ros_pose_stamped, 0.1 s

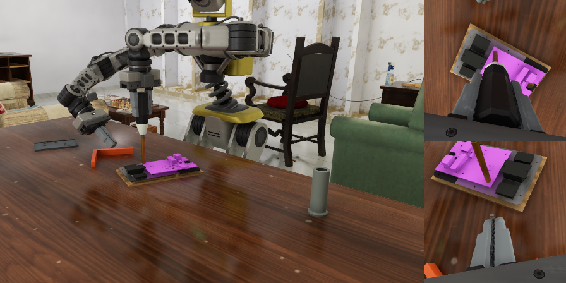R 488 -20 833, -21 73 -65, 96 27 -1, 2. L 453 92 946, -1 0 -100, -99 10 1, 34. Base. Camera 1193 1008 1194, -73 -63 -28, -66 75 2
right_pose: {position: {x: 0.4882, y: -0.0203, z: 0.8328}, orientation: {x: -0.553, y: -0.722, z: -0.246, w: 0.335}}
right_gripper: {position: 0.0019}
left_pose: {position: {x: 0.4533, y: 0.0918, z: 0.9462}, orientation: {x: 0.670, y: -0.742, z: -0.003, w: 0.002}}
left_gripper: {position: 0.0342}
base: {forward: 0.0000, left: 0.0000, turn_left: 0.000}

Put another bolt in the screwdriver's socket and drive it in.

right_pose: {position: {x: 0.4875, y: 0.0284, z: 0.8236}, orientation: {x: -0.537, y: -0.698, z: -0.284, w: 0.378}}
right_gripper: {position: 0.0000}
left_pose: {position: {x: 0.4532, y: 0.0918, z: 0.9412}, orientation: {x: 0.670, y: -0.742, z: -0.001, w: 0.001}}
left_gripper: {position: 0.0011}
